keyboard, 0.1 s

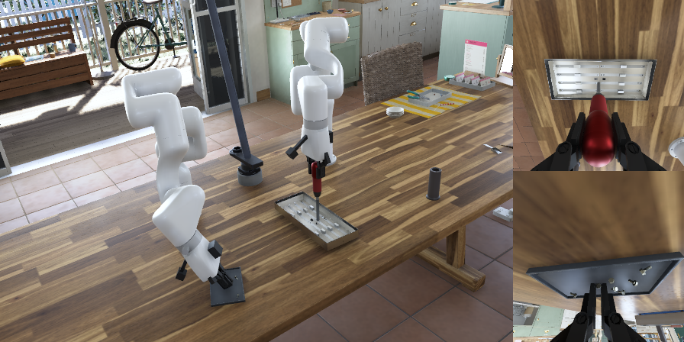R -169 887 1060, 50 87 -2, 5 -1 100, 6. L 135 710 1361, -1 100 -2, -50 1 86, 35. Camera 920, -4 46 89, 100 8 0

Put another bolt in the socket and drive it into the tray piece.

R> z3 L> d1 s1 x35
